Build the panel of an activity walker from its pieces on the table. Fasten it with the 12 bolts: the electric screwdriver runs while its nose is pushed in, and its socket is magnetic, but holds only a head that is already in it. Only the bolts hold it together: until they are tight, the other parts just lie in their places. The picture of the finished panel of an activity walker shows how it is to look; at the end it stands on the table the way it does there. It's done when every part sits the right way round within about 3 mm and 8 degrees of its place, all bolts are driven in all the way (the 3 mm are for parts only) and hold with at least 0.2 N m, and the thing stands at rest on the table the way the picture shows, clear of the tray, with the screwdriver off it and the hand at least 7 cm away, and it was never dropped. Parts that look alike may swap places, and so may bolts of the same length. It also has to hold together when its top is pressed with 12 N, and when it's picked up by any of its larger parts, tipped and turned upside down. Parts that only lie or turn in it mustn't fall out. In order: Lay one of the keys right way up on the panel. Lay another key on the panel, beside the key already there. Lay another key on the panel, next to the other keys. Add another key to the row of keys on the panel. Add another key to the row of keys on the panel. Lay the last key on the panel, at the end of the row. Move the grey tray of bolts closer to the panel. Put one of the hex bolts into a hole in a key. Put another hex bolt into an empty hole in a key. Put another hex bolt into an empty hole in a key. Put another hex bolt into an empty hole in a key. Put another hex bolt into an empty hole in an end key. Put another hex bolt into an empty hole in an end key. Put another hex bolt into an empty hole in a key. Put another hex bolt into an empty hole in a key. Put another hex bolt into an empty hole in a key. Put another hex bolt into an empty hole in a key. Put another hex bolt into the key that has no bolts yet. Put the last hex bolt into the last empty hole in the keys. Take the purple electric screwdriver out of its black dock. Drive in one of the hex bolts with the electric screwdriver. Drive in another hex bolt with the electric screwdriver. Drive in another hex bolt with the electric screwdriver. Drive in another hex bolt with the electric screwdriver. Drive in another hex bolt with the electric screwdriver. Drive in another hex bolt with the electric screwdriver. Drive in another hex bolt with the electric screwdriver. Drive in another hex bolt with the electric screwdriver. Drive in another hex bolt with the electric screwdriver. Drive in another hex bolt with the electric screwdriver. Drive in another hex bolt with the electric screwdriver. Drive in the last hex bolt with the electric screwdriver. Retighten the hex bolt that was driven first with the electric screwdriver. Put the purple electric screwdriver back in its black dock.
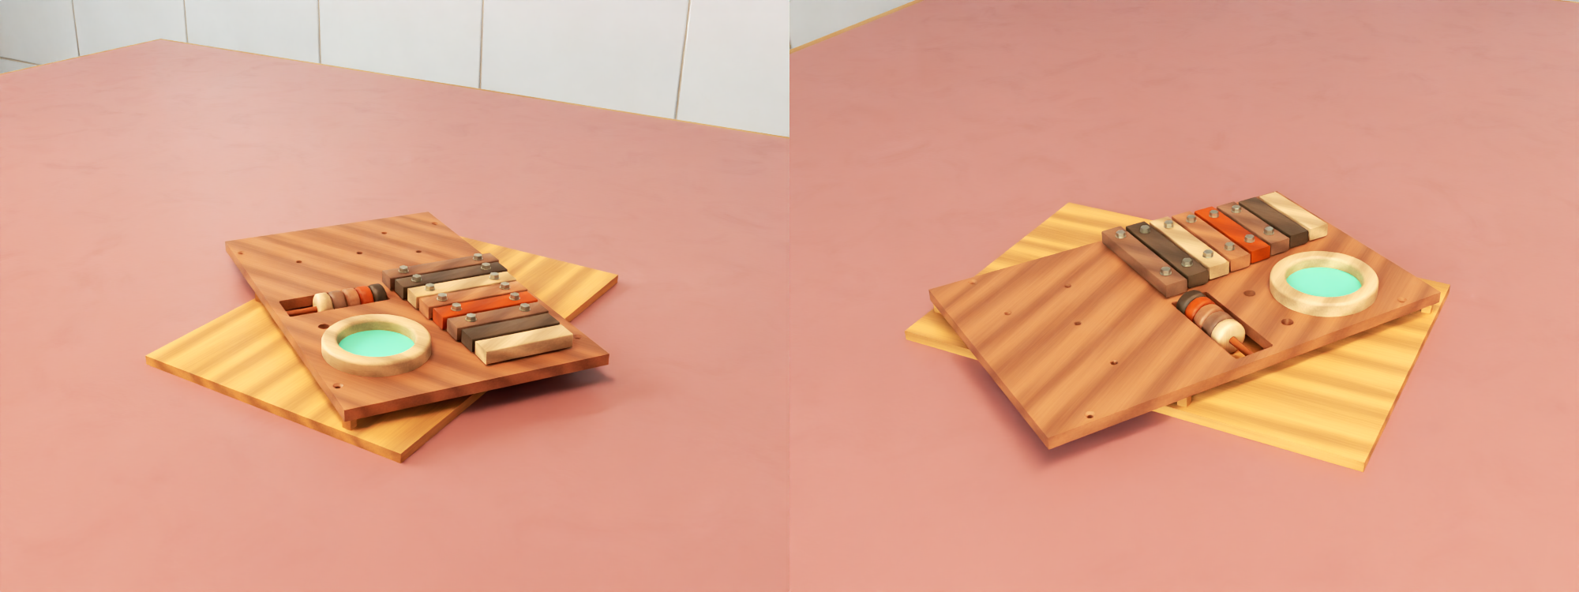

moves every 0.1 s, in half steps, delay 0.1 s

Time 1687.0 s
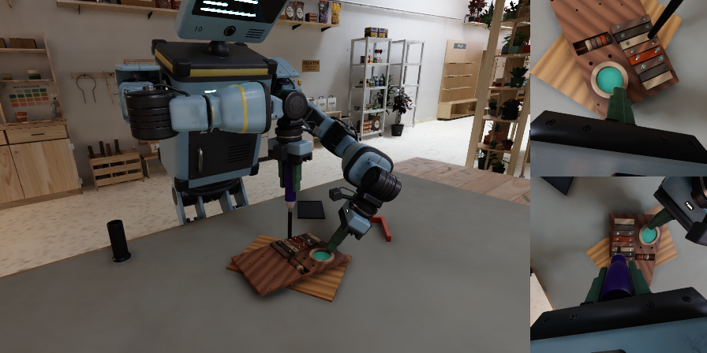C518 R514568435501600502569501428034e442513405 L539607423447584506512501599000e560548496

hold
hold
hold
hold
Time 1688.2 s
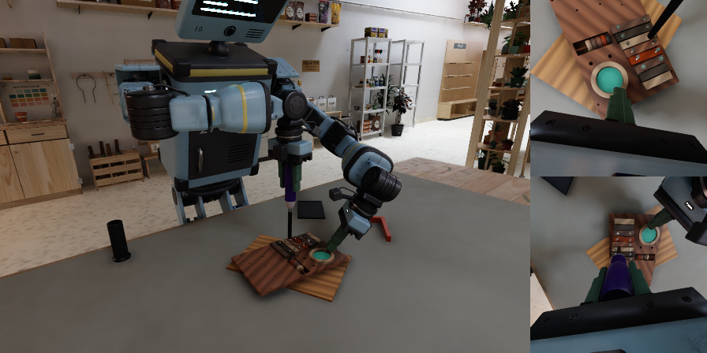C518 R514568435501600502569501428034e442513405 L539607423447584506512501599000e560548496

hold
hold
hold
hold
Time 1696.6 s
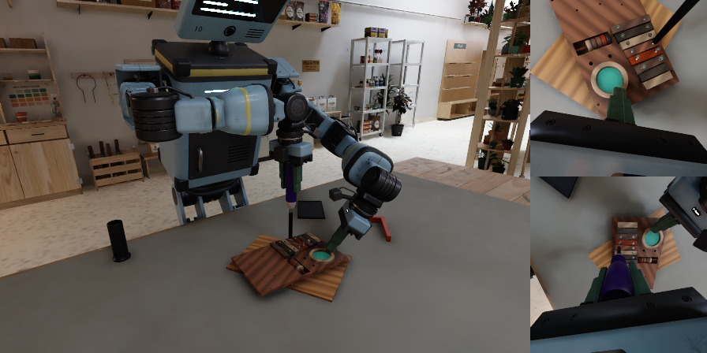C518 R515570438501600502569501428034e444514406 L539607423447584506512501599000e560548496

hold
hold
hold
hold
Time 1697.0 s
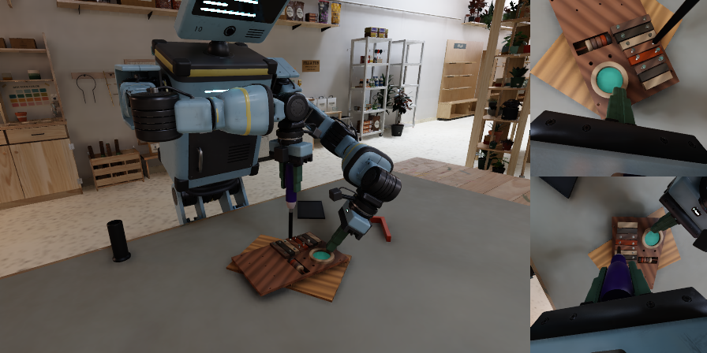C518 R515570438501600502569501428034e444514406 L539607423447584506512501599000e560548496

hold
hold
hold
hold
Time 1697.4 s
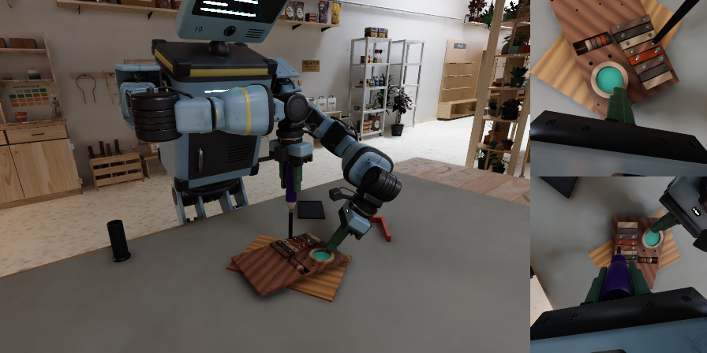C518 R515570438501600502569501428034e444514406 L539607423447584506512501599000e560548496

hold
hold
hold
hold
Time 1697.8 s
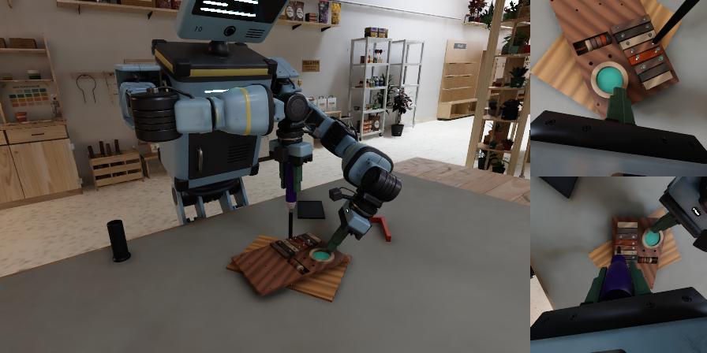C518 R515570438501600502569501428034e444514406 L539607423447584506512501599000e560548496

hold
hold
hold
hold
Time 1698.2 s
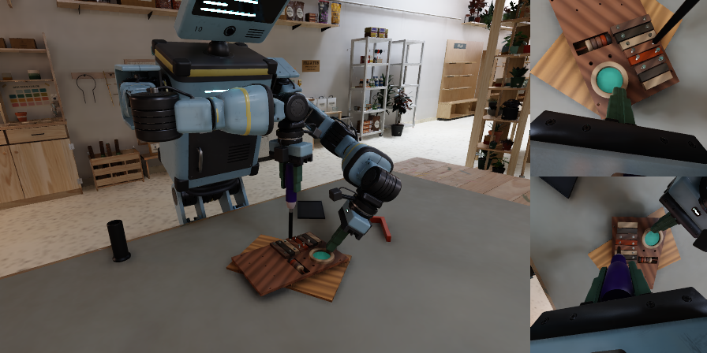C518 R515570438501600502569501428034e444514406 L539607423447584506512501599000e560548496

hold
hold
hold
hold
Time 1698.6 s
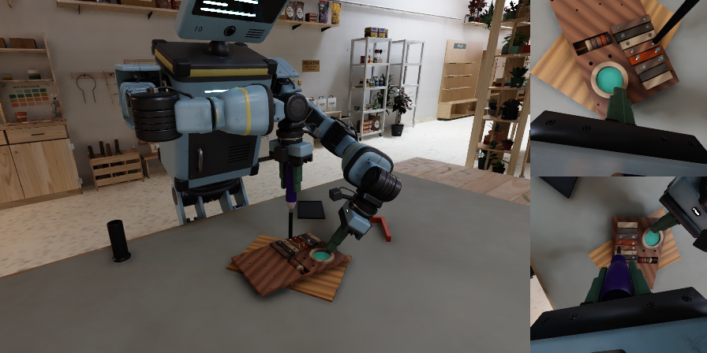C518 R515570438501600502569501428034e444514406 L539607423447584506512501599000e560548496

hold
hold
hold
hold
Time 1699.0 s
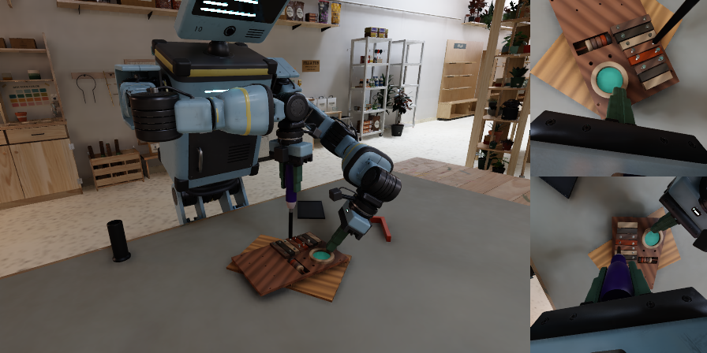C518 R515570438501600502569501428034e444514406 L539607423447584506512501599000e560548496

hold
hold
hold
hold
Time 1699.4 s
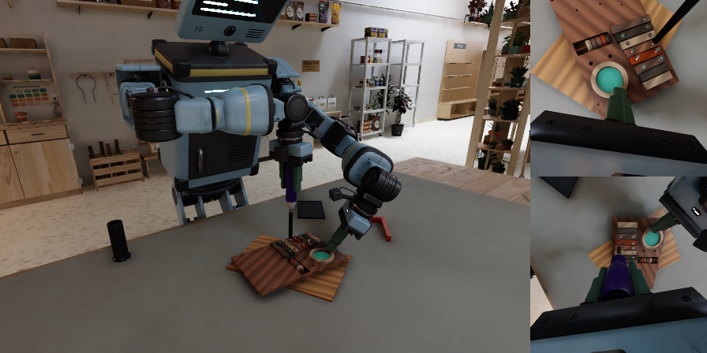C518 R515570438501600502569501428034e444514406 L539607423447584506512501599000e560548496

hold
hold
hold
hold
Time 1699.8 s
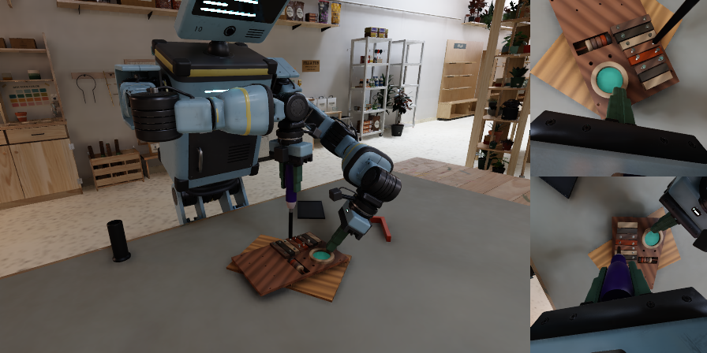C518 R515570438501600502569501428034e444514406 L539607423447584506512501599000e560548496

hold
hold
hold
hold
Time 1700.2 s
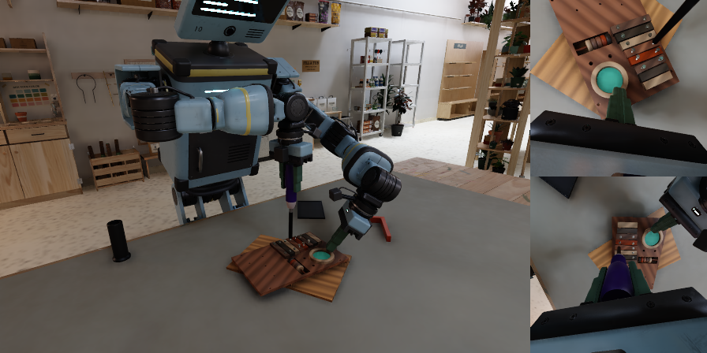C518 R515570438501600502569501428034e444514406 L539607423447584506512501599000e560548496

hold
R502500499
R502502499
R500504500
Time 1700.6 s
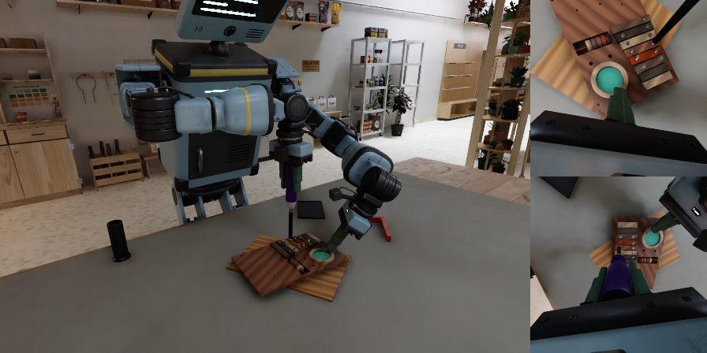C518 R515570438501600502569501428034e444514406 L539607423447584506512501599000e560548496

R499508498
R500510497
hold
R502508499
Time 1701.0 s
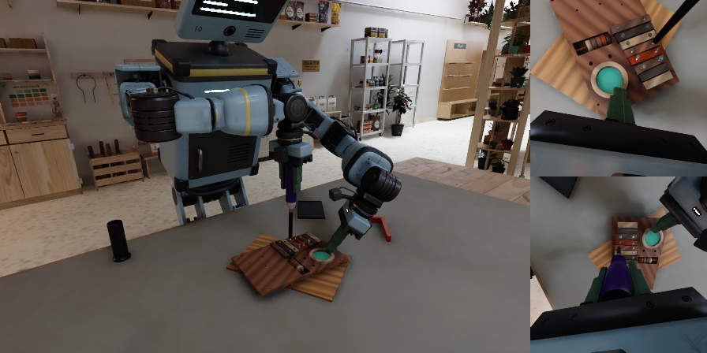C518 R515570438501600502569501428034e444514406 L539607423447585506512501599000e560548496

hold
hold
hold
hold
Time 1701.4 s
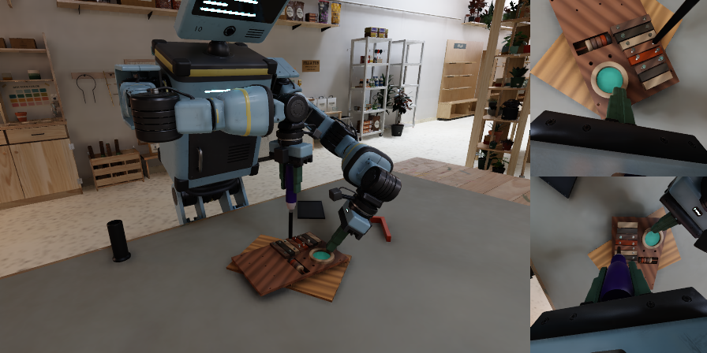C518 R515570438501600502569501428034e444515406 L539607423447584506512501599000e560548496

hold
hold
R500508497
hold
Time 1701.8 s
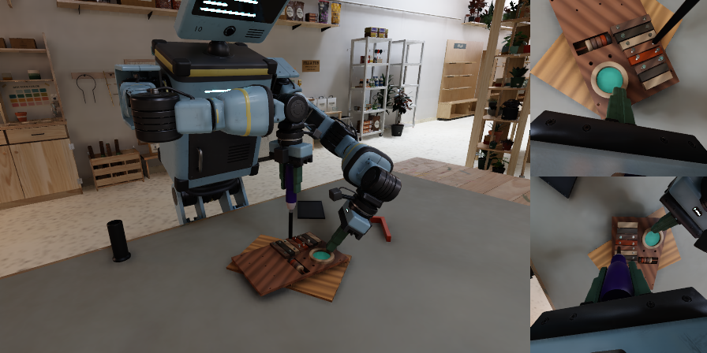C518 R515570438501600502569501428034e444515406 L539607423447585506512501599000e560548496

hold
R500508500
hold
R502508499
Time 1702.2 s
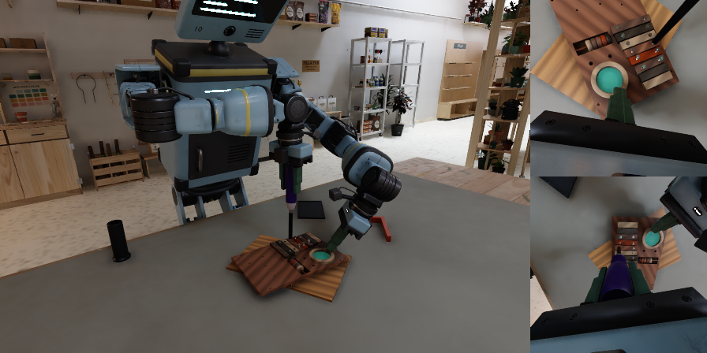C518 R515570438501600502569501428034e444515406 L539607423447585506512501599000e560548496

hold
hold
hold
hold
